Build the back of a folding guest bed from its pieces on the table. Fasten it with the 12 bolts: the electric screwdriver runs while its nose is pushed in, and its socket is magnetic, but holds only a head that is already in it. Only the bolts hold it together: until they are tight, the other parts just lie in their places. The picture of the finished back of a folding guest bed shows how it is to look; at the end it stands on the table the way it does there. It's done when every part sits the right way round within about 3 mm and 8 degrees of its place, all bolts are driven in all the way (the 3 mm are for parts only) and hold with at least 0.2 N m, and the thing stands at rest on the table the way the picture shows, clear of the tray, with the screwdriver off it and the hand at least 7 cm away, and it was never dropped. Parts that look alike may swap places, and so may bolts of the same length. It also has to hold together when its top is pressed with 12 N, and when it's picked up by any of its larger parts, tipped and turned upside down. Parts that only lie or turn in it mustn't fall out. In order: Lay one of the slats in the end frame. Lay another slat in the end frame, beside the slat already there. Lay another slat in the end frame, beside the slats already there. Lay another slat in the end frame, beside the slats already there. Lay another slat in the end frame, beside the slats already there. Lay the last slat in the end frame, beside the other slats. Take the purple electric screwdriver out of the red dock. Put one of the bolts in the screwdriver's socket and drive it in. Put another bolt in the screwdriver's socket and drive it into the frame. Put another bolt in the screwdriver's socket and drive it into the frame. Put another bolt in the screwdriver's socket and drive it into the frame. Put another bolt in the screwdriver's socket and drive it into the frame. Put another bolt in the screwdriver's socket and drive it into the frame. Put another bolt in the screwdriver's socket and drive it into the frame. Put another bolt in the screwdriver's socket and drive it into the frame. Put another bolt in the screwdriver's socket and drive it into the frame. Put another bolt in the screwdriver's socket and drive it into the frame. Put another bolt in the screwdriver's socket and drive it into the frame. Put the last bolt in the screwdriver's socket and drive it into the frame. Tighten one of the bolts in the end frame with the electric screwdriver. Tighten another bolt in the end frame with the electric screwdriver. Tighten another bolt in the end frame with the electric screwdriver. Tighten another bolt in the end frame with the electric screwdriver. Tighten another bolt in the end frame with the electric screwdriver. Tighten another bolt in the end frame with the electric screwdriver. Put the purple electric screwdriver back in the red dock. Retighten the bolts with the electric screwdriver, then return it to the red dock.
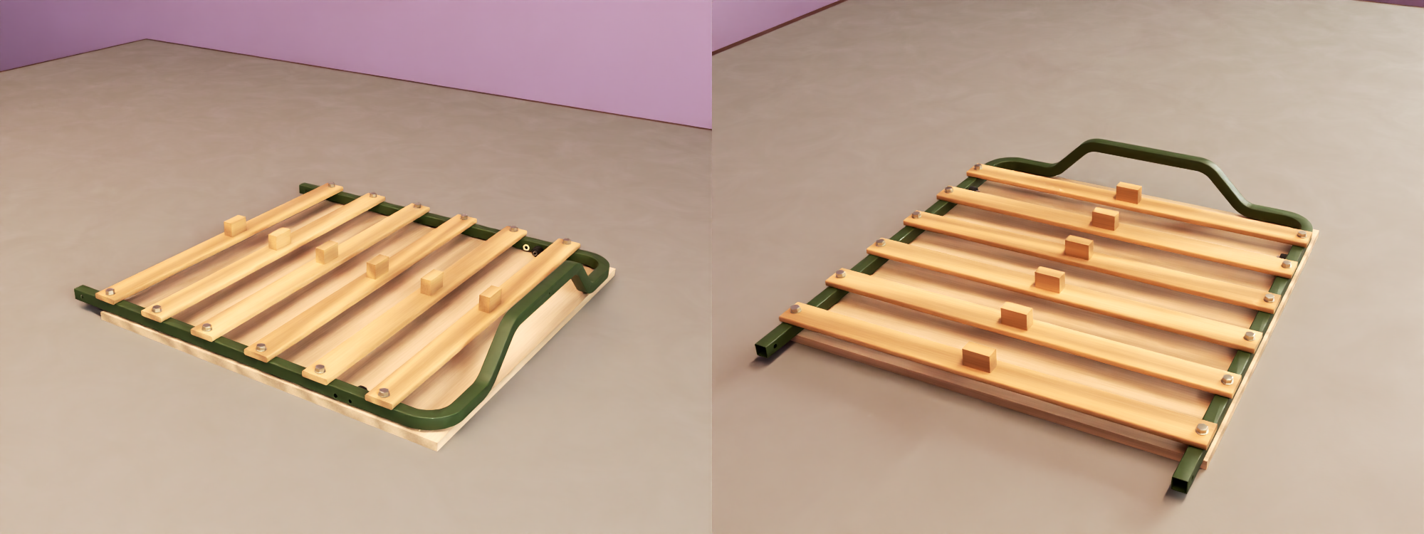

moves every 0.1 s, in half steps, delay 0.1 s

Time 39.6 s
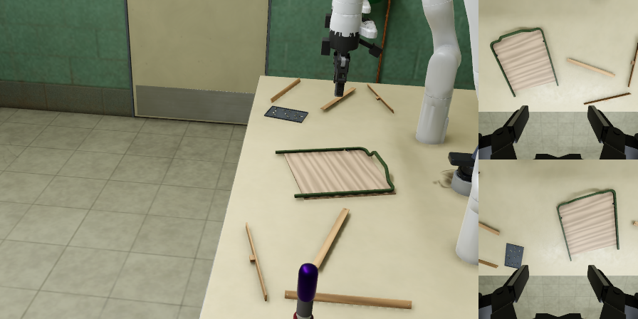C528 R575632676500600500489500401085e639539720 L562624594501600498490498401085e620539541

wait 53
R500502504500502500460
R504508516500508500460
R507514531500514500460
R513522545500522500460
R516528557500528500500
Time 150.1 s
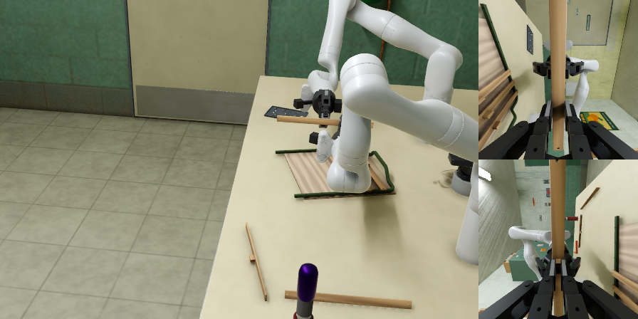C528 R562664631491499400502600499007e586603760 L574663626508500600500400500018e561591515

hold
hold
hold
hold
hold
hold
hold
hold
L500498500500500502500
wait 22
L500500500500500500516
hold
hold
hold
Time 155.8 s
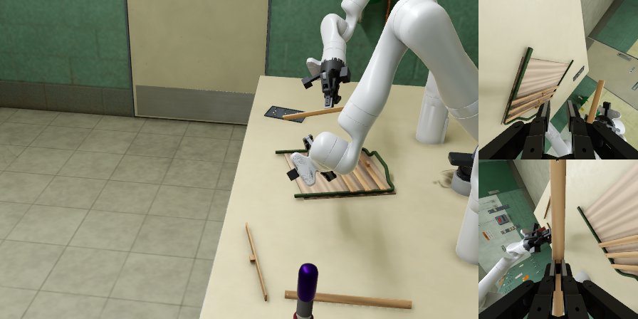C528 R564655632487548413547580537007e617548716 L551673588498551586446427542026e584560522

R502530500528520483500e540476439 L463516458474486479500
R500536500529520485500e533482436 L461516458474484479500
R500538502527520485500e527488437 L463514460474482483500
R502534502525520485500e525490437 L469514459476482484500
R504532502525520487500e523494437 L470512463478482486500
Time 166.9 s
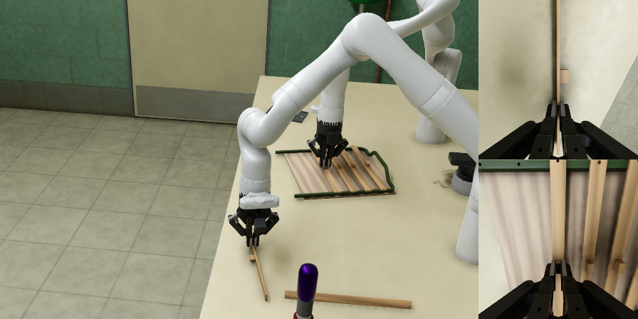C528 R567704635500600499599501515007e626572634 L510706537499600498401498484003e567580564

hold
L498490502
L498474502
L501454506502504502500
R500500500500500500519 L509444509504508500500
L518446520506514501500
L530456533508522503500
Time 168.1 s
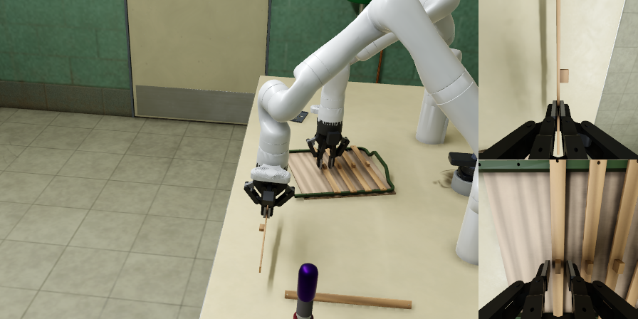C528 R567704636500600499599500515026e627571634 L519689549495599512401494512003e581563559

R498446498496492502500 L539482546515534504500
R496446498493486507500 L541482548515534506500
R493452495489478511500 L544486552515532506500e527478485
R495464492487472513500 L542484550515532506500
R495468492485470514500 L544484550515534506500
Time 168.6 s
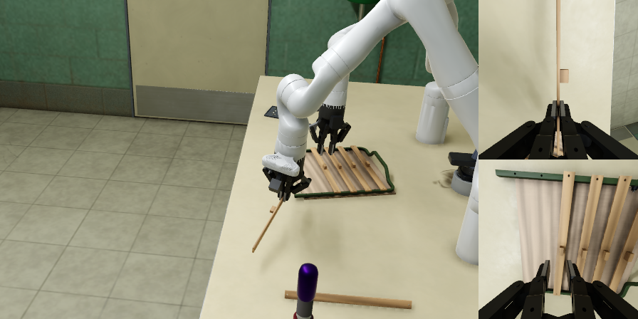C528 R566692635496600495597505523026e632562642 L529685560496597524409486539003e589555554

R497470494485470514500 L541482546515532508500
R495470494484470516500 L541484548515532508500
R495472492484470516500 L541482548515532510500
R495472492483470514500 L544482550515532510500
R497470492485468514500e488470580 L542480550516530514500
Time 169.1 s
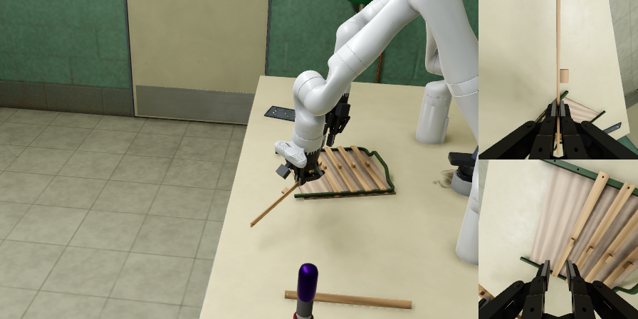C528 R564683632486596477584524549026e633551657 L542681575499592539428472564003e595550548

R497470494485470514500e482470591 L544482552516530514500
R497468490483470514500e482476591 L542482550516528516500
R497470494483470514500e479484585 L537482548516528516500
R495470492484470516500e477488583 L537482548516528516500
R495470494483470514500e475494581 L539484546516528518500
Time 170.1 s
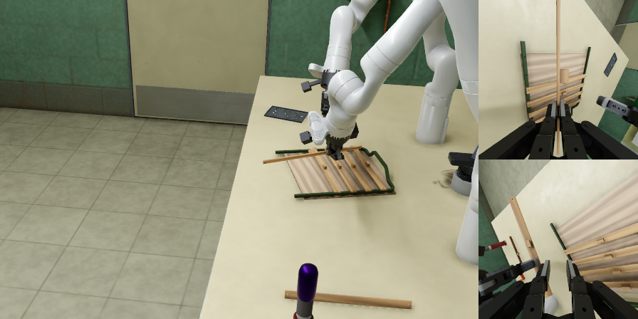C528 R562667627485580442534559573026e623544699 L563671601500577564483437576003e605544540

R497474492483470512500 L534486539514524515500
R497486486487474509500 L525488529511518511500
R495504476491482507500 L518492520507512505500
R497518472494490505500 L509496511504506504500
R497520476496496502500 L502498504502504502500
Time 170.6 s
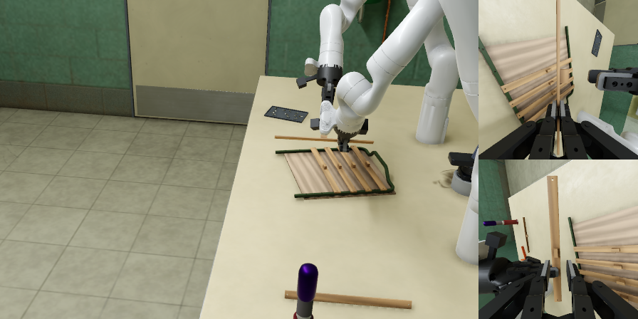C528 R561662623492572431510570571026e616547707 L571668611505570571505429570003e605545538

R500514484
R499508494
hold
hold
hold
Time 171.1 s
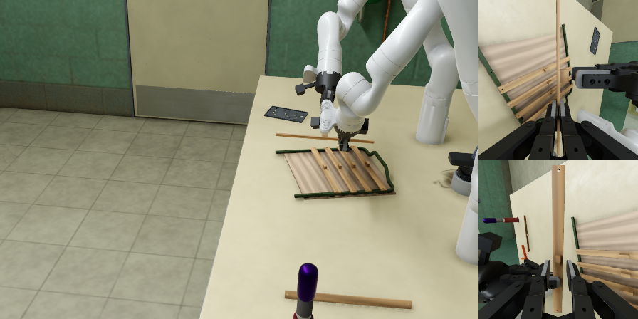C528 R560665620493570429508571570026e612550707 L572668611506569572507428569003e605545538

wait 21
R499506494
R499512488
R500516484
R498512486
R501510490
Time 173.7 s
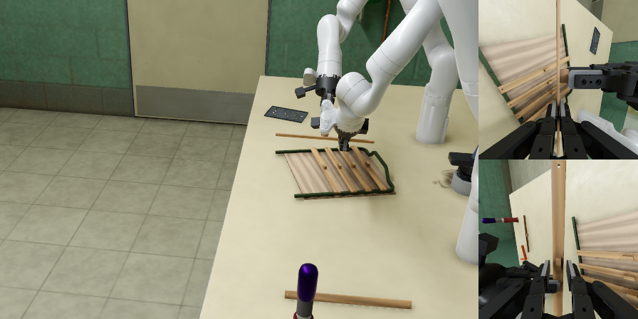C528 R560667618493570429508571570026e610551706 L572668611506570572507428569003e605545538

hold
hold
R500498500498502500474
hold
hold
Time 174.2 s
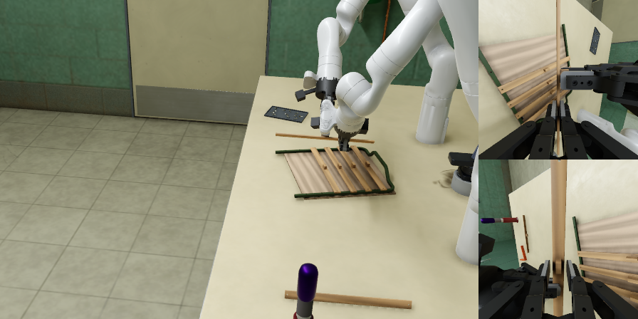C528 R560669616493570429508571570026e609552706 L572668611506569572507428569003e605545538

hold
R500500500
hold
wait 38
L500500500500500500520
hold
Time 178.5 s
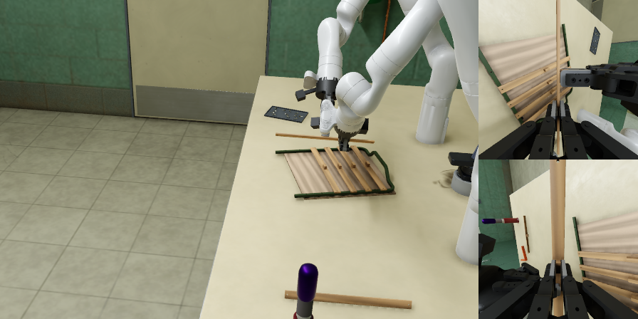C528 R560669617492570429508572569007e609552706 L572668611506570572507428569003e605545538

hold
hold
hold
hold
L500496496
L500486486
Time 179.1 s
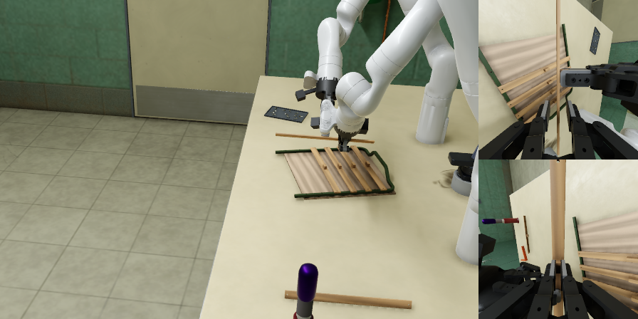C528 R560669617492570429508572569007e609552706 L572668611506570572507428569026e605545538

L497476470
L496472448496500500500
R500502500502502498500 L498478426492500501500
R498504502504506496500 L502496407486500502500
R496506504506512495500 L503514397482500500500
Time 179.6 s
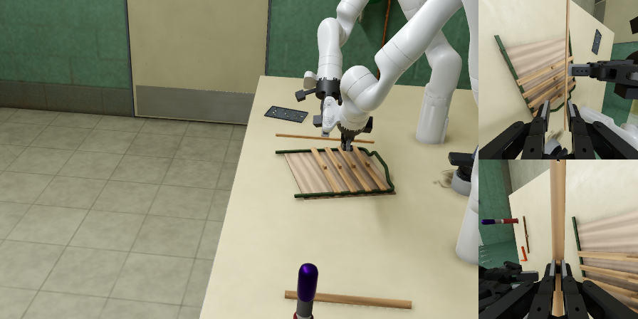C528 R560669617493570429510571570007e609552706 L571662598505572569507431572026e613541535

R495514509511518491500 L503526393480500500500
R495518511513524489500 L503530393478500500500
R493520513515530486500 L503534393476500501500
R496520515517532486500e537484432 L503532393476500501500
R496522515519532486500e541486415 L502532391478500500500
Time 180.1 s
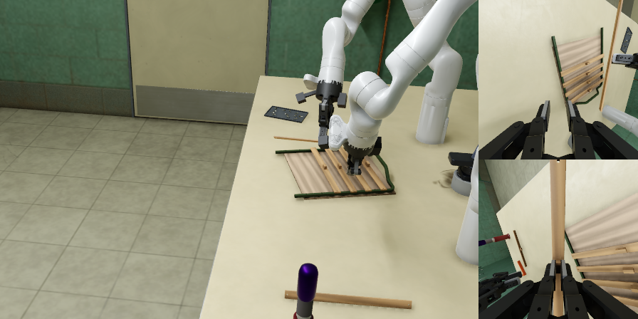C528 R559673620486578439532562572007e613550699 L572669570503584554508446584026e618540532

R496522515519532486500e541492413 L500532389478500502500
R494522515519532486500e537498412 L502530391476500501500
R493522513519532486500e534506410 L505530393476500501500
R493522513519532486500e532512408 L503532393476500501500
R495524513517530486500e530518406 L503536393478500500500
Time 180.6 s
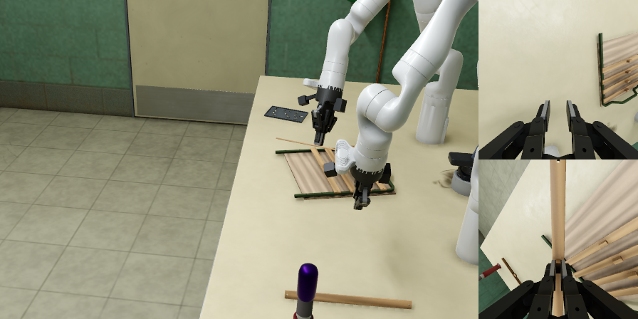C528 R557679624482588457560545566007e622548677 L573677541501593537508463593026e617540529

R495522513517530486500e527524411 L501532397478500502500
R495520511517530486500 L501528399478500502500
R495522513517528486500 L503528401478500500500
R496524515517528486500 L503530399478500500500
R496524515516530484500 L503530401478500502500
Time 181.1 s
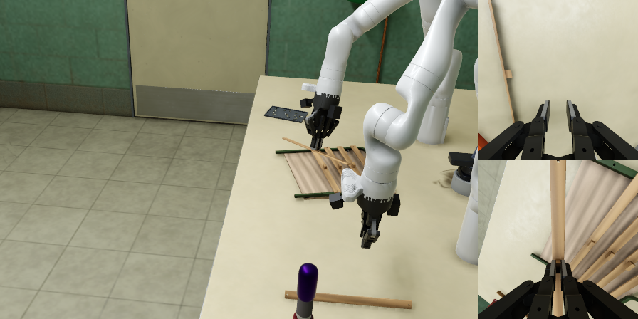C528 R556685628484596475581527552007e628554657 L574685513500598519508481598026e613542525

R497524512516532484500e499542436 L503530401478500502500
R495524513516532484500 L503528413480500500500
R495524513517530486500 L502528429484498500500
R495526513517530486500 L502528460490500501500
R495532511515526486500 L502526484
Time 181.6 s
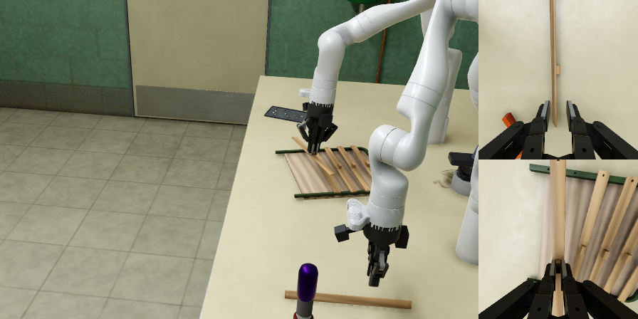C528 R556691632493600493596509528007e626564642 L574692491499600503507497600026e606546519

R497540508509518489500 L502516498
R499546506505512493500 L500504500498500500500
R498542502502506498500
R498532500
R498518502
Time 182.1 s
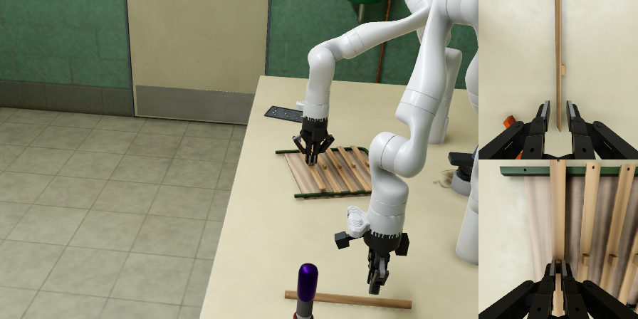C528 R555700633500600500599500516007e621575634 L575695490499600502508498600026e604548518

hold
hold
hold
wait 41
R502502500 L502506500
R502504500 L502516500
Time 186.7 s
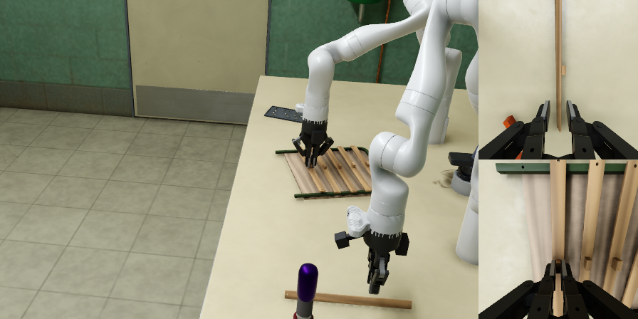C528 R555702633499600500599501516007e620576634 L575695490499600502508498600026e604548518

R502504500 L502528500
R500506500 L498536498
R500506500 L500538498
L500534500
R500502500 L500524500
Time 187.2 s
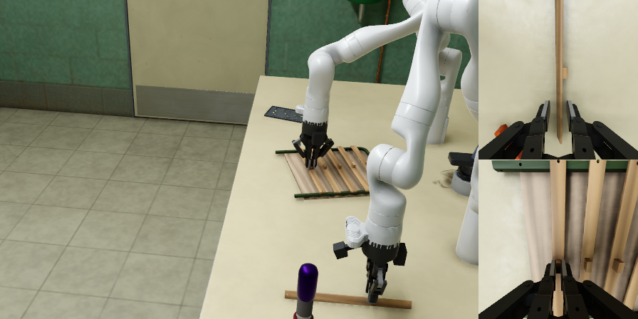C528 R555704633499600500599501516007e619577634 L575701490499600502508498600026e598552514

R500504500
hold
hold
L500500500500500500474
hold
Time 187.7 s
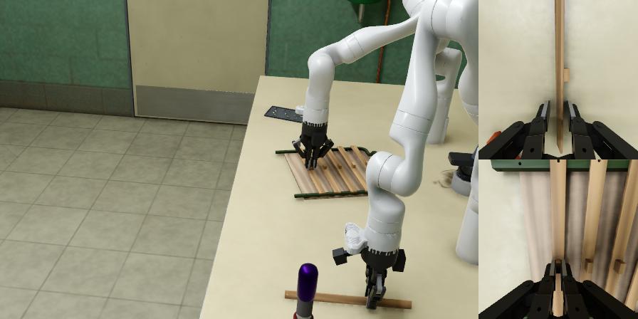C528 R555704633499600500599501516007e619577633 L575706490499600502508498600026e596554512

hold
hold
hold
hold
hold
hold
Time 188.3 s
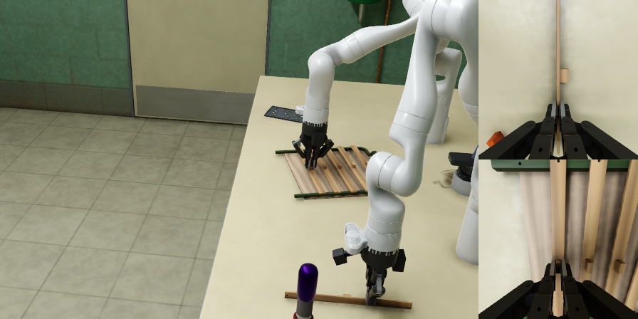C528 R555704633499600500599501516007e619577633 L575706490499600502508498600003e596554512

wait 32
R500502500500500500519 L500496502
L500484502
L500468504
L499454510502500500500
R498494500 L499446524506500499500
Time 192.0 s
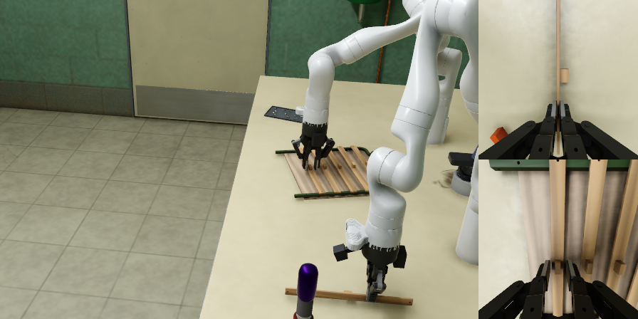C528 R556705633499600500599501516026e619577633 L575702490499600502508498600003e599551514

R500482498 L497448551510500499500e537472540
R500468498 L496456577514500498500
R502452498496496502500 L496468593516500498500
R502444500494490505500 L497476599520500498500
R502446500491482509500 L499482603520500498500
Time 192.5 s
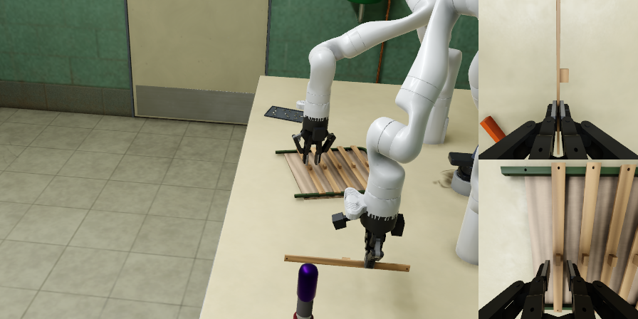C528 R556698633499600499599502517026e622573635 L574690506499599511508489599003e608544523

R504458498489474511500 L499482603520502498500
R504464496485470514500e523452542 L499480603520502498500
R505468493485470514500 L499480601520500498500
R505470493485470514500 L499480601522500498500
R505470493483470514500 L497478599522500500500
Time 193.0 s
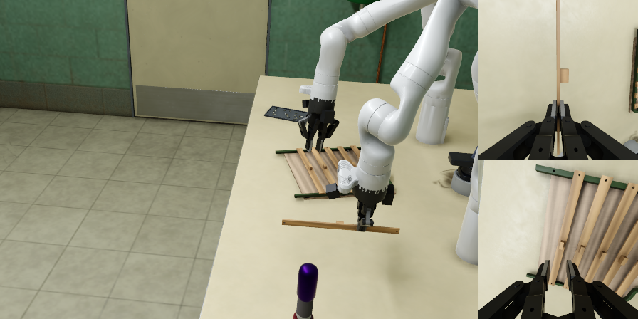C528 R556688632491599488592513536026e628560646 L574685530501596526508474596003e612542528

R504470496483470514500 L497476601520500500500
R504470496484470516500 L499478603520500500500
R506470495484470516500e494464579 L499480603520502498500
R506470495483470514500e488466592 L495480599522500498500
R506470495485470514500e484472592 L495480601522500500500
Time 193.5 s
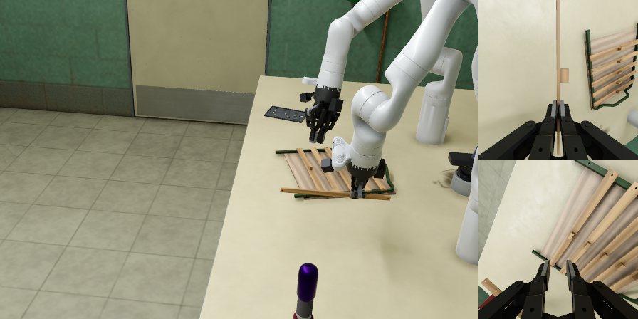C528 R557679630483593468574533559026e629550664 L573679560503590544508456589003e613541531

R507470493485470514500e486478590 L497478603520500500500
R507468493483470514500e483484586 L495478605520500500500
R506470495483468514500e481490585 L491476604520500500500
R506472495483468514500e479496581 L493476601522500498500
R506472495483470514500e476502579 L496476597520500498500
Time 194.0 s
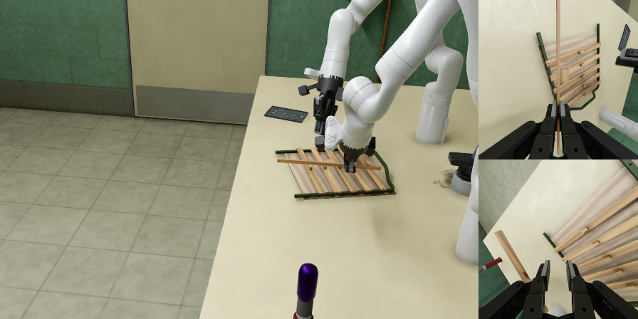C528 R559671628483586451549550571026e624545687 L572673588505580559508440580003e610543534

R506472495481470514500 L497480587518500500500
R506472495481470512500 L498484575516500500500
R508474495483468512500 L498488555512500499500
R505476491485470512500 L498492534508498501500
R502492484487478509500 L498498516
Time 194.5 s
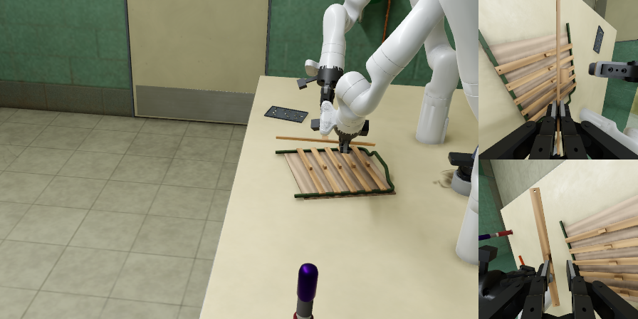C528 R560664627488576437524564573026e620545703 L572668608507571570507430571003e605545536

R499508476490486505500e466518518 L500500504502500500500
R499518474
R497518476498498502500
L500502500
hold
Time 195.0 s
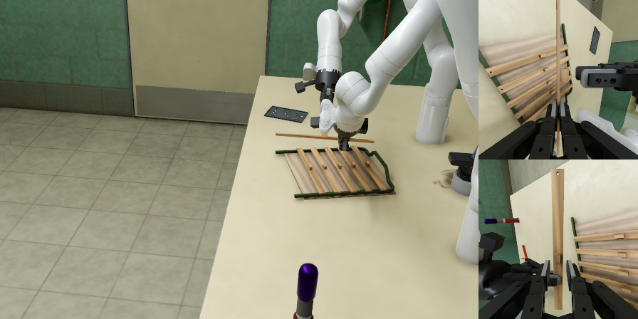C528 R560665621493571429508571570026e613549706 L572667611506569572507428569003e604545536

R500500500
hold
hold
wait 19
R500504496
R499510490
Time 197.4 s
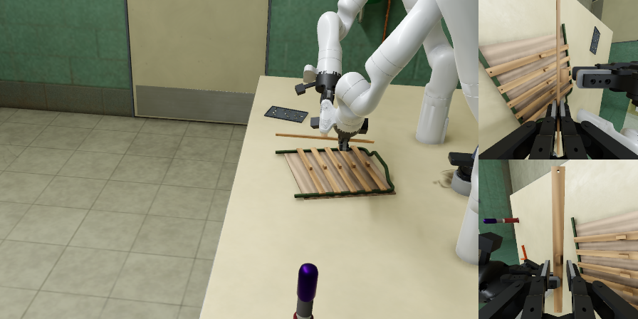C528 R560665620493570429508571570026e613549705 L572668611506569572507428569003e604545536

R500514486500500498500
R498514484
R499510488
hold
hold
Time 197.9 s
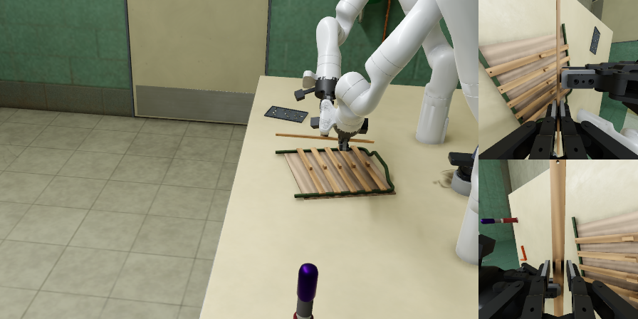C528 R560668617493570429509571570026e609552704 L572668612506570572507428569003e604545536

R500500500500500500474
hold
hold
hold
hold
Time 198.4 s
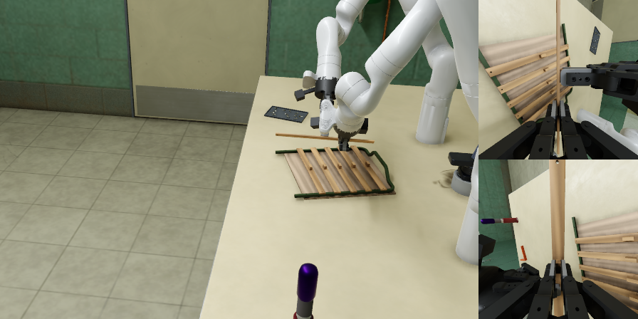C528 R560668617493570429509571570007e609552704 L572668611506570572507428569003e604545536

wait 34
L500500500500500500520
hold
hold
hold
hold
hold
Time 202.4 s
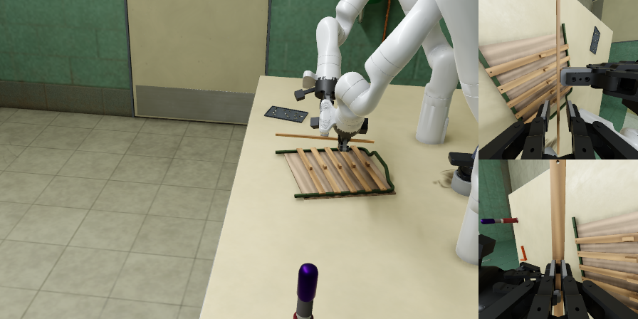C528 R560668617493570429509571570007e609552704 L572668611506569572507428569026e604545536

hold
L499494492
L498484482500500500534
L494472462498500502500
L492464445
R498502502502502500500 L484466425494502503500
R496504502504508498500 L476472410490504505500
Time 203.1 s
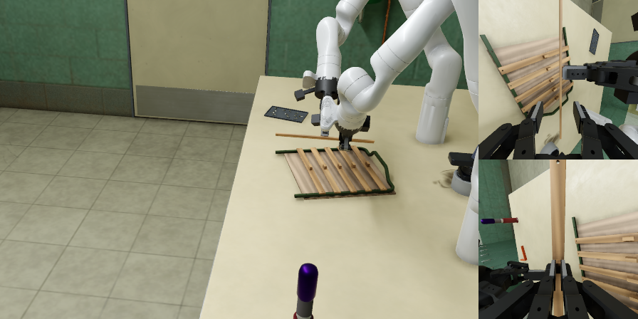C528 R560668617493570429509571570007e609552704 L571662604505570571508429570058e611542534

R492508505507516493500 L473480398487506505500
R491514507511522489500 L472486394487506505500
R485520512513526489500 L472488392487506507500
R485522512515528486500e522490443 L474488392485506508500
R483522514517532486500e530490422 L474490394485506506500
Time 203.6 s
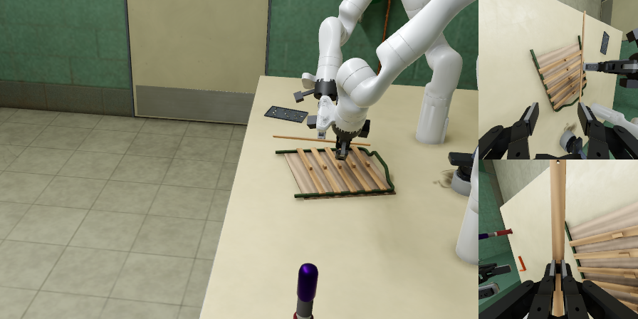C528 R558672619488576436525565572007e612550699 L564657578503577563515437576060e618540530

R483520512519532486500e533494416 L475490396485506506500
R483522512519532486500e531500412 L473490396485504508500
R483522510519532486500e530506408 L472486394485504508500
R485522512517532486500e526512409 L470484395485506508500
R485522512517532486500e526520407 L473486398487506507500
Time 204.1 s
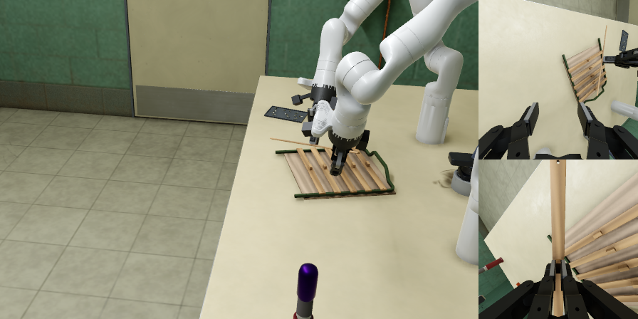C528 R553678623483586452554549569007e619550678 L557653550500585552522449583060e620540526

R485522512517530486500e522528407 L473488402487506505500
R485522510517528486500e517532412 L474490404487504505500
R485522510517528486500 L474490406487504507500
R485522510517530486500 L474490406485506508500
R485522510517530486500 L473488402485506506500
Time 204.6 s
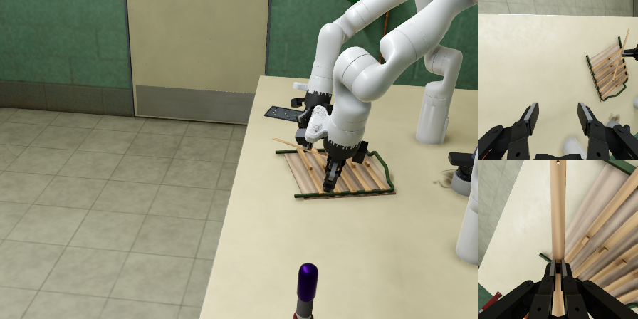C528 R550683626484594470577531556007e624556655 L550649523496591541529461587060e617541522

R487522511516530484500 L473488400487504507500
R487522511516530484500 L475488396487504507500
R485522512516532484500 L475486396485504508500
R487526511516532484500 L473484398485504508500
R487528511515530486500 L473486398487506507500
